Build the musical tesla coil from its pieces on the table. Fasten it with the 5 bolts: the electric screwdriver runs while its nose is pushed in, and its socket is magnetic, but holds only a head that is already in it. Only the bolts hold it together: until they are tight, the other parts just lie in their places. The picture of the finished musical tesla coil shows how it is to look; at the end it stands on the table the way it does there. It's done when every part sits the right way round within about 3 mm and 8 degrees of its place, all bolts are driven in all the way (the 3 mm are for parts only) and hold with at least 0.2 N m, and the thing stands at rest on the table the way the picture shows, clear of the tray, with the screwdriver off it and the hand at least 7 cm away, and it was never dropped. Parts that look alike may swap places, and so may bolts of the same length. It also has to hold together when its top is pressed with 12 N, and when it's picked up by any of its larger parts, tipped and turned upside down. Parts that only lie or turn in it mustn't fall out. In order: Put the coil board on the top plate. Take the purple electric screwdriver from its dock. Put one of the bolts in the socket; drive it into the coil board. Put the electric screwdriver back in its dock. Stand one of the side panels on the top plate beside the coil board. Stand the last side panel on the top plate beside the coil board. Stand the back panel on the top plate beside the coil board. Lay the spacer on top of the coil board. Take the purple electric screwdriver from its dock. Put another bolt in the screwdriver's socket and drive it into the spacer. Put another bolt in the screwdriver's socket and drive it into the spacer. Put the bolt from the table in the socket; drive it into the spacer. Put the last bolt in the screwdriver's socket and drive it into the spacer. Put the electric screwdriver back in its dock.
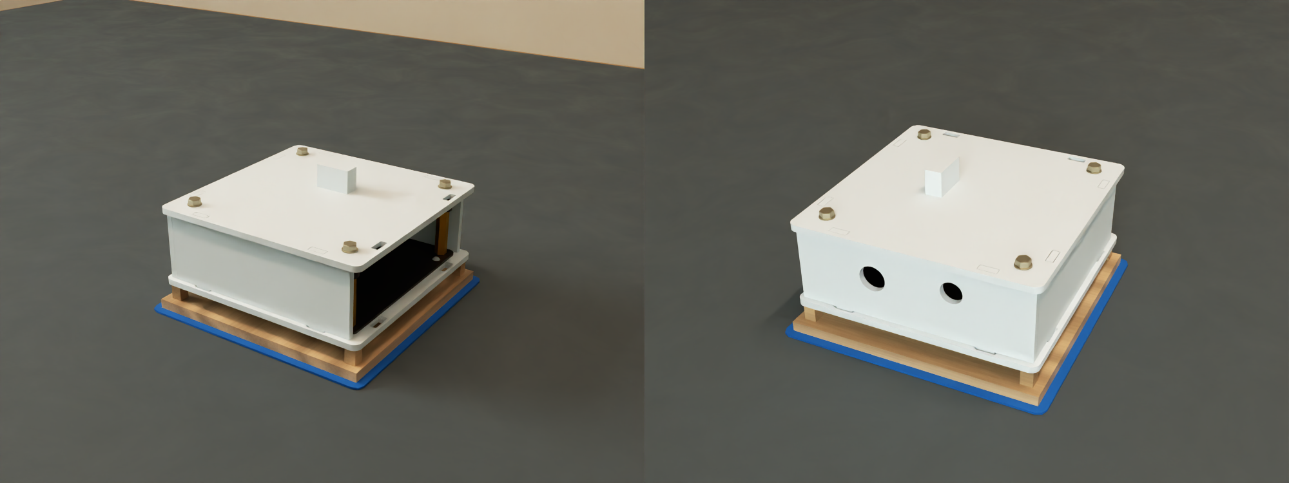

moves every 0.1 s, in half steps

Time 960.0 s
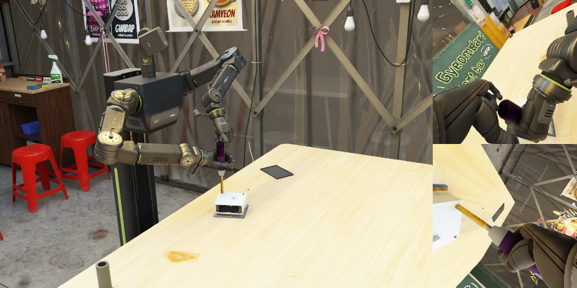C518 R511662686593531483514512598000t512540600i518541604m503537601r490538602l477540591e401623646 L503641687501600500457500590032t513491591i513431592m505463561r491466554l482466548e519568773

R493500496507500496500 L498496504m500500502l500500501
R488498490514500492500 L498494504t500499500r500500501l500500501
R482498481522500488500 L497486503m500500501
R478498474527500483500 L497478503l501501501
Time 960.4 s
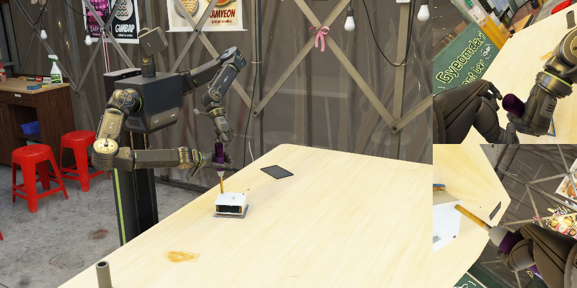C518 R509661684595529485514505599000t512540600i518541604m503537601r490538602l477540591e396630649 L503640687501600500457500590031t513490591i513431592m505463562r491466555l482466549e519568773

R476500468532500478500i498480489 L500468506
R471502464535502476500 L505464511
R470506462535502476500 L512462522
R470508462536502477500i498479488l501500500 L519466535
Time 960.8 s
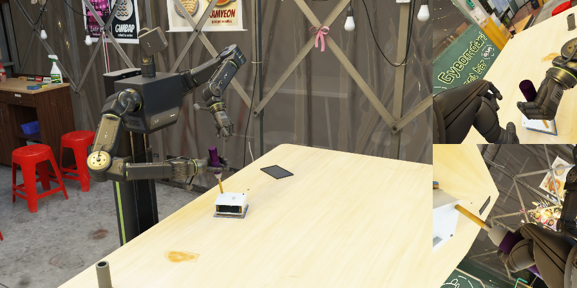C518 R506661679597520490513488598000t512540600i518541604m503537601r490538602l477540591e388645658 L504635688501600500457501590031t513490591i513431592m505463562r491466555l483467550e519566776

R476504468530502480500 L527472546e512484551
R480498475525502485500 L535478555
R486484485516502491500t506528481 L536484559
R492470494509502495500 L532490555
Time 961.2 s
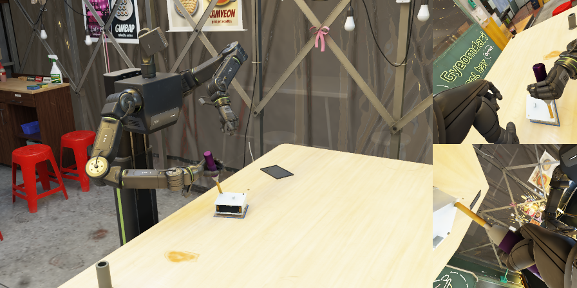C518 R503661674599512491512472595000t512540600i518541604m503537601r490538602l478540591e385653665 L509631696501600499457501590031t513490591i513431592m505463563r491466555l483467550e522563785

R494462500i498478487 L525492545
R499466501t506528482 L519496532
R499476501 L511498520
hold
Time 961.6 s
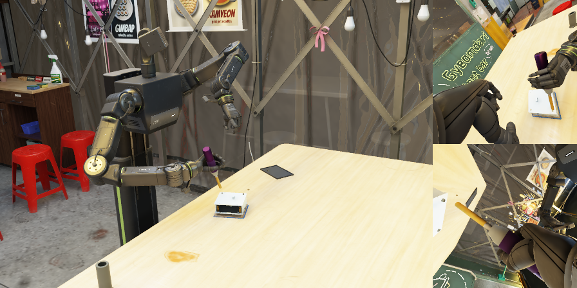C518 R503656674599511491512471595000t512540600i518541604m503537601r490538602l478540591e384651664 L512631701501600500457501590031t513490591i513431592m505463563r491466555l483467550e524564791

hold
hold
hold
L500498503
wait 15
Ri498478487
hold
hold
hold
hold
hold
hold
hold
hold
hold
Rl499500500
hold
hold
Ri498477487l501499500
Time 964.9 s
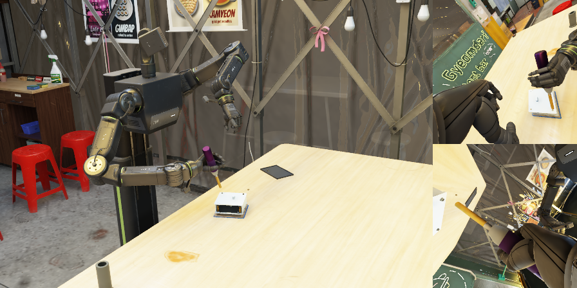C518 R503656674599511491512471595000t512540600i518541604m503537601r490538602l476540591e384651664 L513631701501600500457500590031t513490591i513431592m505463563r491466555l483467550e524564791

Rl502499500
hold
Rt506528482
hold
hold
hold
hold
hold
hold
hold
Ri498477486
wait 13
Rt506528483
Rl500499500
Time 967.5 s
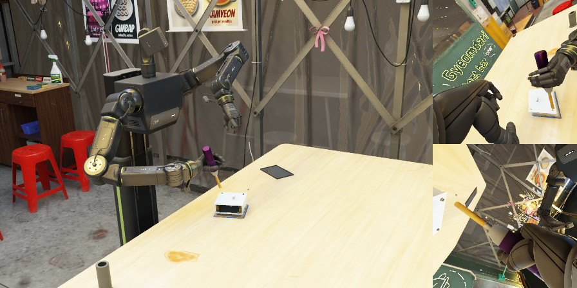C518 R503656674599511491512471595000t512540600i517540604m503537601r490538602l477539591e384651664 L513631701501600500457500590031t513490591i513431592m505463563r491466555l483467550e524564791

hold
Rt506528482
hold
hold
hold
Rl502499499
hold
hold
Rl500501500
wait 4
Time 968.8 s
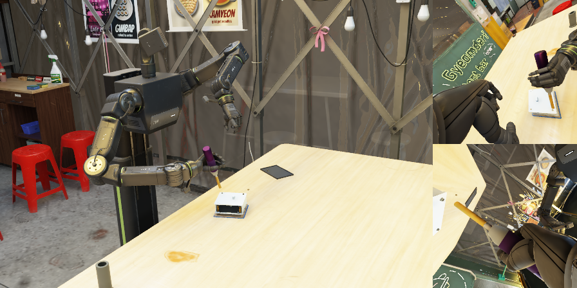C518 R503656674599511491512471595000t511540600i517540604m503537601r490538602l477540591e384651664 L513631701501600500457500590031t513490591i513431592m505463563r491466555l483467550e524564791

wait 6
R498494504 L500504506t500496500i500505500
R498486504501500501500 L503518509500496500500t501490500i501511500
R500480506504504502500 L509540516500492500500t501489500i501512500e509514497
R504478507510508502500 L518570525500488500500t501490500i501512500
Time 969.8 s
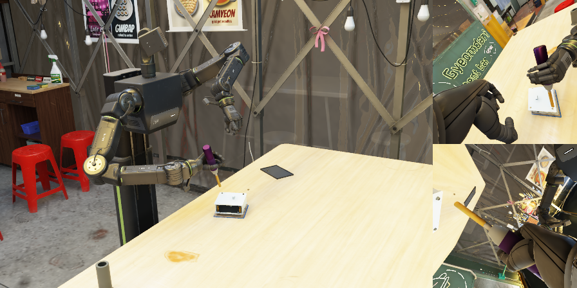C518 R503654674599511490513470594000t511540600i517540604m503537601r490538602l477540591e383650663 L513635702500600500454500589016t514481591i514441592m505463562r491466555l483467550e524565791

R505482511516514502500 L526594533500484500500t501493500i501505500
R509490516523520504500 L530612541500482500500i501504500e527560499
R511500520527526505500 L533622544499480499500t500496500i500502500
R513506523531530507500 L534624545499478499500t500502498i501507497m500500499r500500499
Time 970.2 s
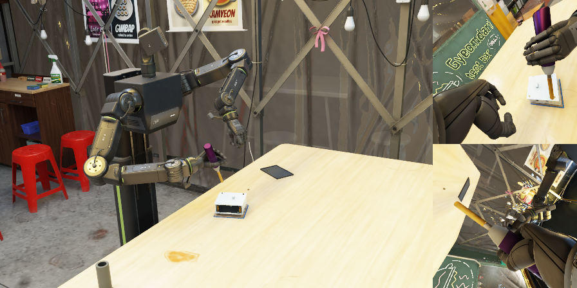C518 R504653676597514482522460589000t511540600i517540604m503537601r490538602l477540591e383652665 L518650707501600500447500585008t514475591i515446592m505463562r491466555l483467550e528573791

R515512525532532508500 L532624546499478499500t500493495i502514493m500500497r500500498l500500498e527584505
R516512526534532507500 L532626546500478500500t502484491i504518488r500500497
R516512523534532507500 L532626549500480500500t502486493i503512493m500500497
R513510523532530505500 L534626551500478500500t500504502i498489506m500500502r500500502l500500501e520612528
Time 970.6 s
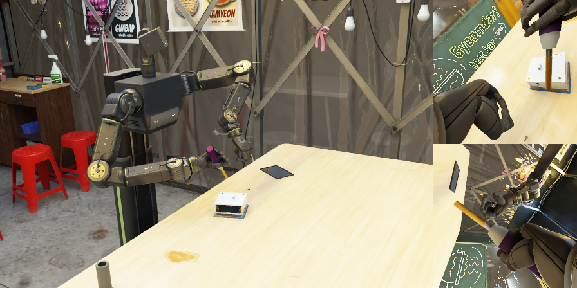C518 R507656679592523468540445573000t511540600i517540604m503537601r490538602l477540591e384658671 L524672714500600500436500577000t515468586i517458586m505463559r491466553l482467548e533587793

R512510522532530505500e514542556 L534624551499478499500m500500502r500500502
R512510522530528505500 L531620548499480499500t499506504
R512508519527526505500 L527606541499482499500m500500501r500500501l500500501e502598526
R508506514521520505500 L519584532500486500500m500500501
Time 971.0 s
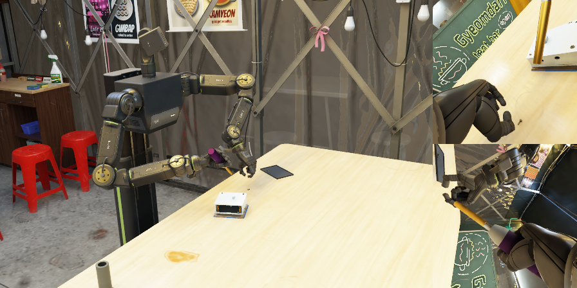C518 R509658681586531459551435557000t511540600i517540604m503537601r490538602l477540591e386665680 L529691721500600500428501570005t514473590i515448591m505463562r491466555l482467550e534603797

R505504509514514503500 L512556522500490500500
L505530511
hold
hold
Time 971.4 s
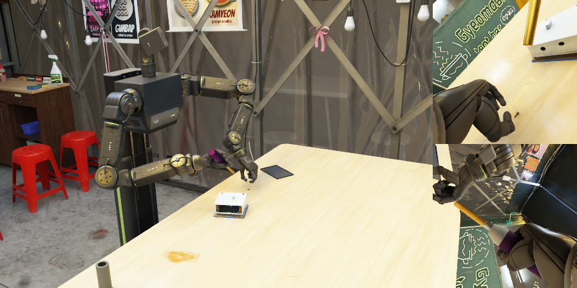C518 R510659682583533456554433551000t511540600i517540604m503537601r490538602l477540591e387668684 L530696723500600500426500567006t514474590i515447592m505463562r491466556l482467550e534610798

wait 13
L499502501t501501500i500499500
L499508501
L499518501t500501500
L497528503
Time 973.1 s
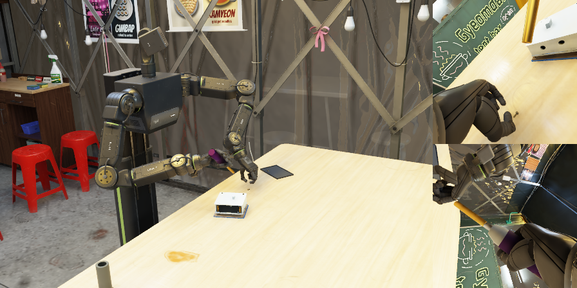C518 R510659682583533456554433551000t511540600i517540604m503537601r490538602l477540591e387668684 L531697723500600500426500567007t515474590i515447592m505463562r491466556l482467550e534611798

L496534501
L496536501
L497530500
L499522501
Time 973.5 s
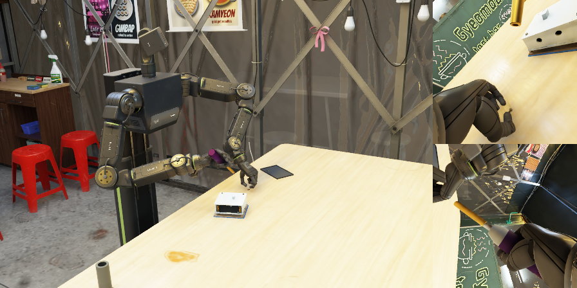C518 R510659682583533456554433551000t511540600i517540604m503537601r490538602l477540591e387668684 L530703723500600500426500567007t514475590i515447592m505463562r491466556l482467550e533615797

hold
L499506501
hold
hold
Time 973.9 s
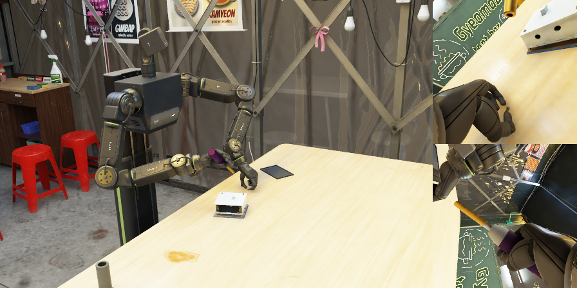C518 R510659682583533456554433551000t511540600i517540604m503537601r490538602l477540591e387668684 L530705723500600500426500567007t514475590i515447592m505463562r491466556l482467550e533616797

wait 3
Ri498477486 L500500503
L500502503
L500504503
L499506501
L499506501
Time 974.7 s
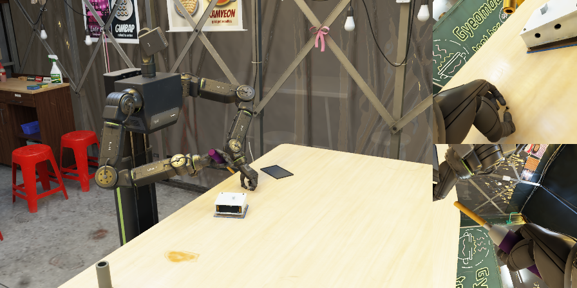C518 R510659682583533456554433551000t511540600i517540604m503537601r490538602l477540591e387668684 L530705723500600500426500567007t514475590i515447592m505463562r491466556l482467550e533617797

L499506501
L499506501
L499498501
Li499500501
hold
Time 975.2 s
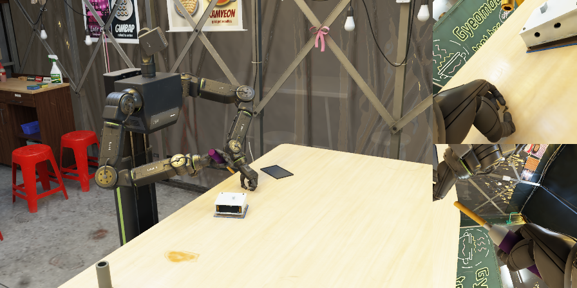C518 R510659682583533456554433551000t511540600i517540604m503537601r490538602l477540591e387668684 L530706723500600500426500567007t514475590i515447591m505463562r491466556l482467550e533617797

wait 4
L499500501
Lt500499500i500501500
hold
Lt501497499i501503499m500500499r500500498l500500499
Lt501496498i501504498m500500497l501500498
L499500501r500500497
